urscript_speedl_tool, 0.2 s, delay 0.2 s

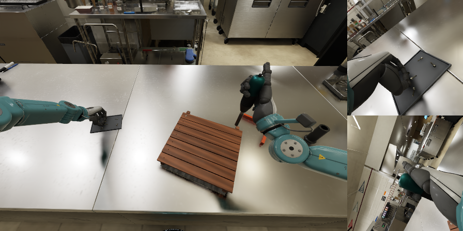R 181 238 360, -78 -38 49, 51 5 86, 0, tips 66 97 78, 20 30 83, 5 25 67. L -360 593 484, 17 99 0, -2 0 -100, 0, tips 18 -40 105, 20 -53 107, 7 -45 63. Base. Head 0 48. Camera 590, 0 74 67, 100 0 0

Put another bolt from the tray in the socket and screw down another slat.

speedl(in_tool([0.000, 0.000, 0.000, 0.00, 0.00, 0.00]), a=5) # right
rq_move(255) # right
set_thumb([0.000, 0.000, 0.000]) # right
set_index([0.000, 0.000, 0.000]) # right
set_middle([0.000, 0.000, 0.000]) # right
speedl(in_tool([0.001, 0.001, -0.008, 0.00, 0.00, 0.00]), a=5) # left
rq_move(255) # left
set_thumb([0.000, 0.000, 0.000]) # left
set_index([0.000, 0.000, 0.000]) # left
set_middle([0.000, 0.000, 0.000]) # left
set_base([0.000, 0.000, 0.00])
set_head([0.00, 0.00])
